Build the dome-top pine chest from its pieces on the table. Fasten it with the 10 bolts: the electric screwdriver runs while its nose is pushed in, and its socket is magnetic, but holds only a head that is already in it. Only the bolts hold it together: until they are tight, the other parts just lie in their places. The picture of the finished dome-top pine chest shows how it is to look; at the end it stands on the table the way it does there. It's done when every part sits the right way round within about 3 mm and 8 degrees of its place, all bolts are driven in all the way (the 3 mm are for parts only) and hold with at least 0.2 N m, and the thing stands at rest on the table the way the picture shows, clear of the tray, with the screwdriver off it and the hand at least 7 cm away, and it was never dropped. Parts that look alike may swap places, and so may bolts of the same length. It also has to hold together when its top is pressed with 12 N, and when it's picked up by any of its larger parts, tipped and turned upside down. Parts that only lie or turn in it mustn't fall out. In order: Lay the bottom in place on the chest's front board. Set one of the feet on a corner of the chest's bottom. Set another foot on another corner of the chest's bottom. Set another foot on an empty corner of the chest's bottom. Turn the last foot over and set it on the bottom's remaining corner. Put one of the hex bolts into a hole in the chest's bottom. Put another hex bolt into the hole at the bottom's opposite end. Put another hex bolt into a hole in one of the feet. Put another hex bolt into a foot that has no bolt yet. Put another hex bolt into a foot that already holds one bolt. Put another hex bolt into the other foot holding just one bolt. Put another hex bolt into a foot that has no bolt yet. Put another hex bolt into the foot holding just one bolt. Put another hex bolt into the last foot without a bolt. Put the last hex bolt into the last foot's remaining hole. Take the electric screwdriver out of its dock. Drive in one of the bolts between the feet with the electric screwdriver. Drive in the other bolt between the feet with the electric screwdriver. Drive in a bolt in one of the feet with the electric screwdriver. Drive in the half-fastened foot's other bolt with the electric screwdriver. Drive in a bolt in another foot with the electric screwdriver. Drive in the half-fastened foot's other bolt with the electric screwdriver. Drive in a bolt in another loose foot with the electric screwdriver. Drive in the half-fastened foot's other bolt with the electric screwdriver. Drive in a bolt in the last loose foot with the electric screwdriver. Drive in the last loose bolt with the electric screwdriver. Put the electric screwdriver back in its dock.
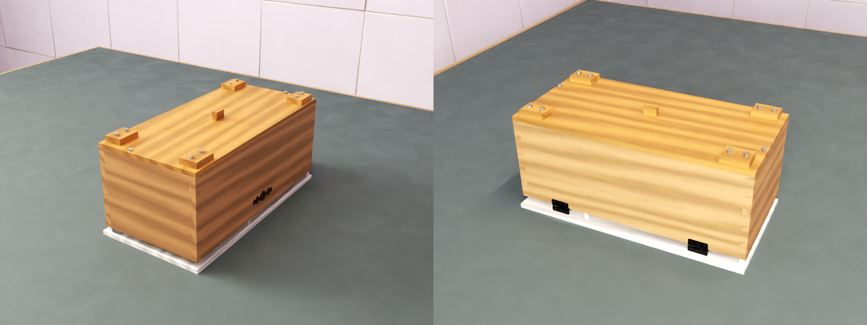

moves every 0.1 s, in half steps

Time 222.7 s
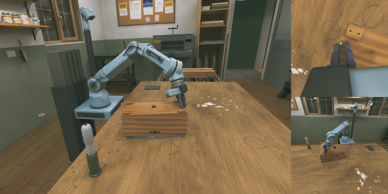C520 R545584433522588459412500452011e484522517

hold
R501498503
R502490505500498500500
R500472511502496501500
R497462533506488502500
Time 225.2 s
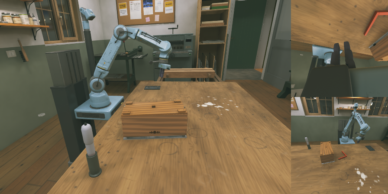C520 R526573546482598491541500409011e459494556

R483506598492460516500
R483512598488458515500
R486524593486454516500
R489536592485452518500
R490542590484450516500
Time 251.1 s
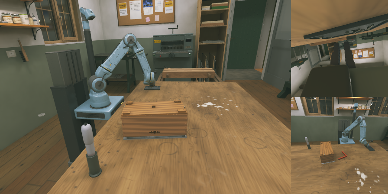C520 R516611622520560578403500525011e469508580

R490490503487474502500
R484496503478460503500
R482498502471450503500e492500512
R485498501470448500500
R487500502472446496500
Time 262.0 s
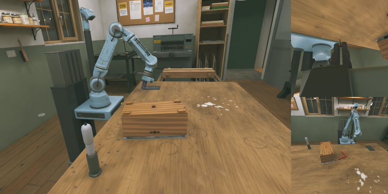C520 R490592537462589475555500417006e452490555

R487474394484480522500
R483472390482482521500
R481470392482482521500e510506491
R483470392480480521500
R488472394478480520500
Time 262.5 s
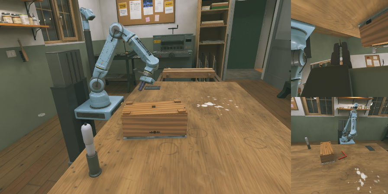C520 R486585510452577457568501426006e454491551

R493470394479482518500
R493468394479482518500
R492468391479480518500
R492468389477480517500
R490470395478482514500
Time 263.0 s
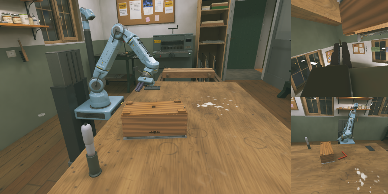C520 R484577481450558436579501439006e459493547

R489474405479482512500
R491488429484486509500
R498508459490492505500
R500514483495496502500
hold
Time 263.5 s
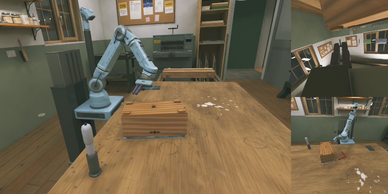C520 R481574462453544423585500448006e463496543

R500502500
hold
hold
hold
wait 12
R495504490
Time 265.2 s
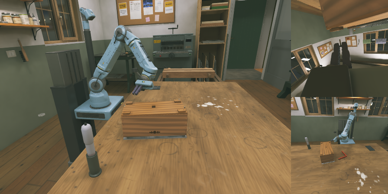C520 R481575461454544423586500449006e463496543

R487510476
R480516467
R478518465
R484518473
R492516487
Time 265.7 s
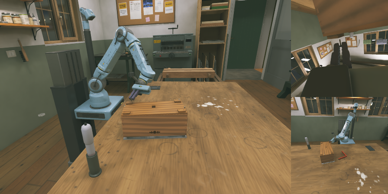C520 R477579454454544423586500448006e466498539

R497512497
R498508499
R498506499
hold
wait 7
R498504499
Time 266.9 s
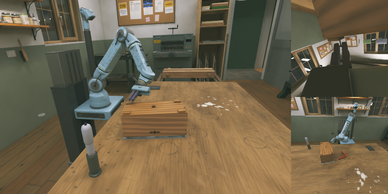C520 R477580454454543423586500449006e467499539

R498502499
hold
hold
R497504501
R497506501
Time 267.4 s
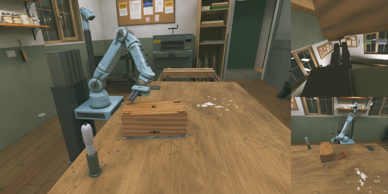C520 R476580454454544423586500449006e467499539

R497506501
hold
hold
hold
hold
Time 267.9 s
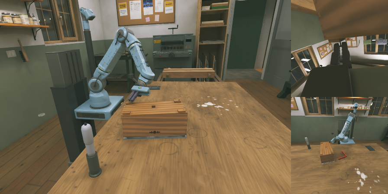C520 R476581454454544423586500448006e467499538

hold
hold
hold
hold
hold
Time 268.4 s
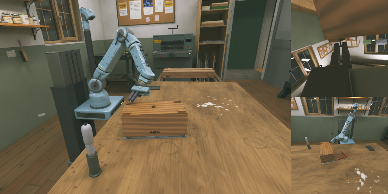C520 R476581454454544423586500448006e467499538

hold
hold
hold
hold
hold
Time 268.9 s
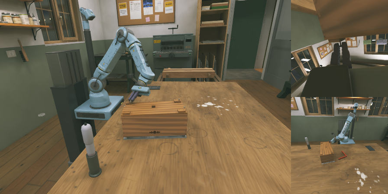C520 R476581454454544423586500448006e467499539

hold
hold
hold
hold
hold
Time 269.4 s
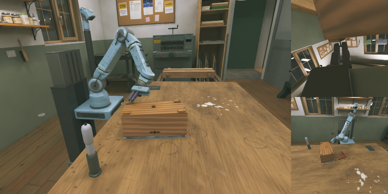C520 R476581454454544423586500448006e467499539

hold
hold
hold
hold
hold
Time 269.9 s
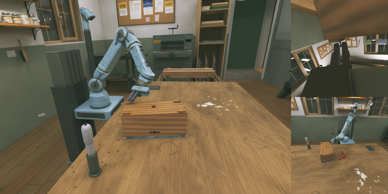C520 R476581454454544423586500448006e467499539

hold
hold
hold
hold
hold
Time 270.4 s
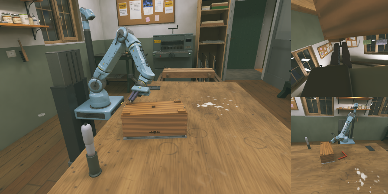C520 R476581454454544423586500448006e467499539

hold
hold
hold
hold
hold
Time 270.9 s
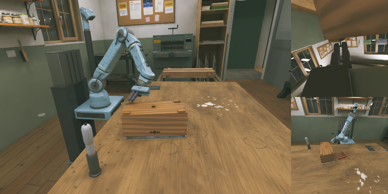C520 R476581454454544423586500448006e467499539

hold
hold
hold
hold
hold
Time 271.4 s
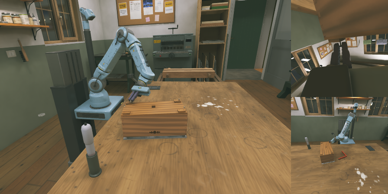C520 R476581454454544423586500448006e467499539

hold
hold
hold
hold
hold
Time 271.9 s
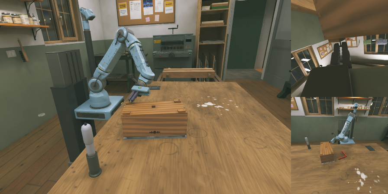C520 R476581454454544423586500448006e467499539

hold
hold
hold
hold
hold
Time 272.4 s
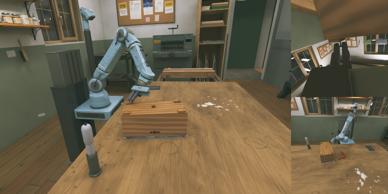C520 R476581454454544423586500448006e467499539

hold
hold
hold
hold
hold
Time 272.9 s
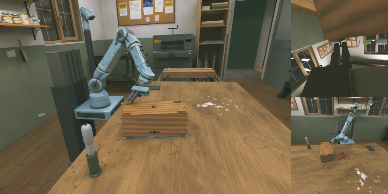C520 R476581454454544423586500448006e467499539

hold
hold
hold
hold
hold
hold
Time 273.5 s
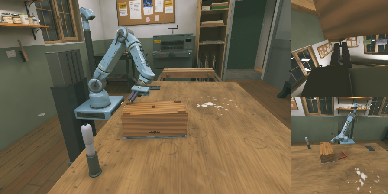C520 R476581454454544423586500448006e467499539

hold
hold
hold
hold
hold
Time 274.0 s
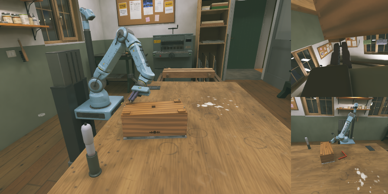C520 R476581454454544423586500448006e467499539

hold
hold
hold
hold
hold
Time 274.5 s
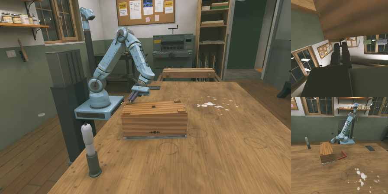C520 R476581454454544423586500448006e467499539

hold
hold
hold
hold
hold
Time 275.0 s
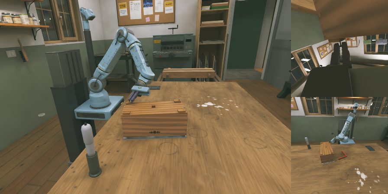C520 R476581454454544423586500448006e467499539

hold
hold
hold
hold
hold
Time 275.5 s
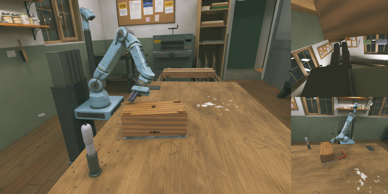C520 R476581454454544423586500448006e467499539

hold
hold
hold
hold
hold
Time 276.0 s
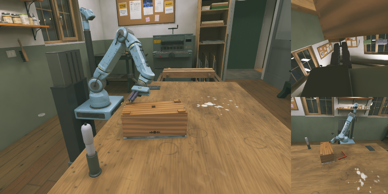C520 R476581454454544423586500448006e467499539

hold
hold
hold
R499502502
R499502502500500500514
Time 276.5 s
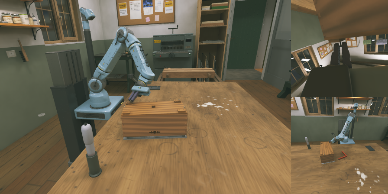C520 R476581454454544423586500449006e467499539

R499502502500500500505
hold
hold
hold
R498498499
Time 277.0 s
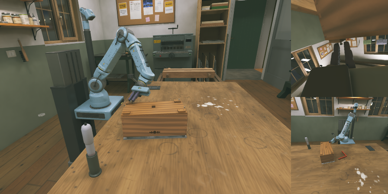C520 R476581454454544423586500449011e467499539

R497494501
R498482506
R500472517
R506484549503498497500
R512504581508496496500
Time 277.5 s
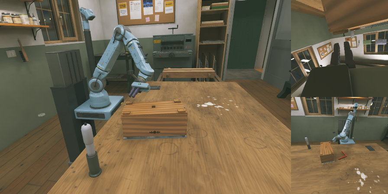C520 R477577462455546423586500450011e462496542

R512514598508498496500
R513518602508498496500
R513518602508498496500
R513516602507498498500
R515518601507498498500
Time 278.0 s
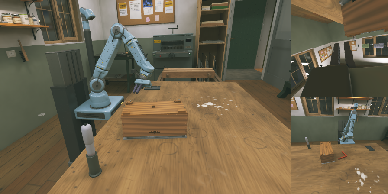C520 R480581487459552425588501452011e456492552

R515520601508498496500
R515522601506498496500
R514522598508496496500
R515520603508496496500
R515518603508498496500
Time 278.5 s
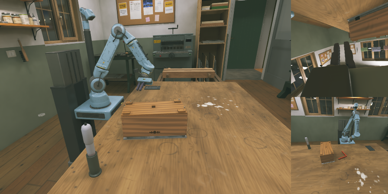C520 R483587514463558427589500455011e454492561

R514522598508498496500
R515524596508498496500
R514524598508498496500e506512542
R514522600508498496500
R515520601508498496500
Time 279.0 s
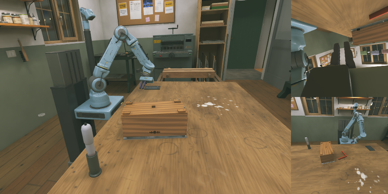C520 R488593545468564431591500458011e455495571

R518518600508496496500
R516518599508496496500
R514518600510498497500
R514520600509498499500
R513520602508498496500
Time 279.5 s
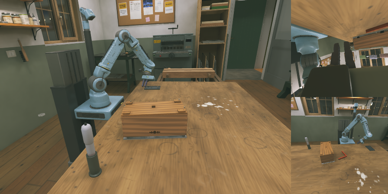C520 R492598572472570435592500461011e458500582

R515520603508496496500
R516520599508496496500
R516522599508498496500
R513520602508498496500
R512520599507496498500
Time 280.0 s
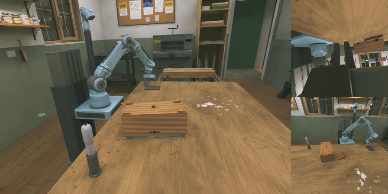C520 R495604601476575439593500464011e460508594

R512518598507496498500
R515518596510498497500
R514518592510498497500
R513520589507496498500
R510522580505496498500e502544543
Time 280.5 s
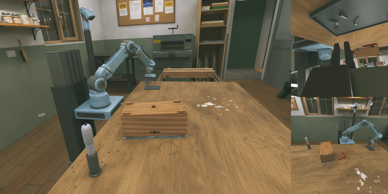C520 R499609626480580443594500467011e463520605

R506524549
R503522522503500499500
R502514505
hold
hold
R500500500
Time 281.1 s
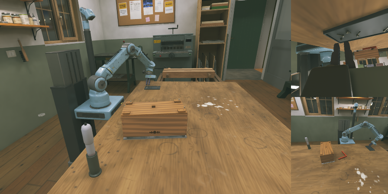C520 R499613631480581444594500467011e464525610

hold
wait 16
R499502497493500502500
R497504490480502508500
R493508485471502511500
R492512480464502513500
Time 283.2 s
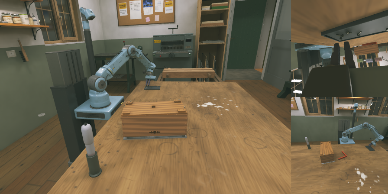C520 R499613629477572435594500466011e464531613

R491514482466502511500
R494516487480500508500
R495512490492500504500
R498510495497500501500
R500510500
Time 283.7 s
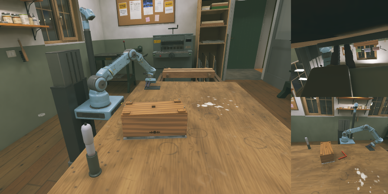C520 R497617626472559424594500466011e465538618

hold
R500502500
hold
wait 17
R500502500500500500494
R500502500500500500494
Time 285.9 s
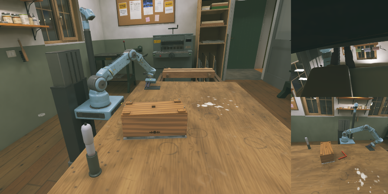C520 R497617626472558424594500466006e465539618

hold
hold
hold
R501490496502500501500
R502474488504502499500
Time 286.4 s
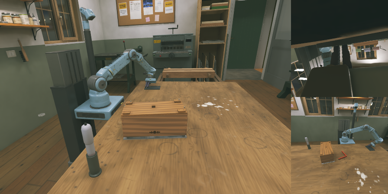C520 R497615625472559424594500465006e465538618

R506468460510508495500
R511476427515514493500
R514478405520518492500
R516476402520520490500
R517474404521520488500
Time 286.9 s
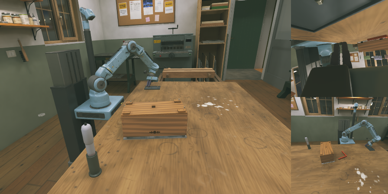C520 R501609604467572439588500452006e467520601

R519476405521520488500
R519474403519520488500
R519470405517520487500e485446427
R520472405518520485500
R523476404518520485500
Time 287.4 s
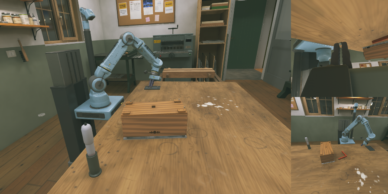C520 R506601577467586461577500436006e466505579

R523480404518520485500
R522480406516520484500
R522478406515520482500
R521476410515520482500
R519476409515520482500
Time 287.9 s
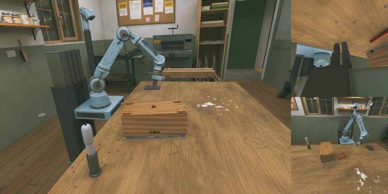C520 R512595552476595480563500422006e462496561

R522476408515520482500
R520476405513520481500
R520478407511520481500
R520478405511520481500
R520476401512520479500
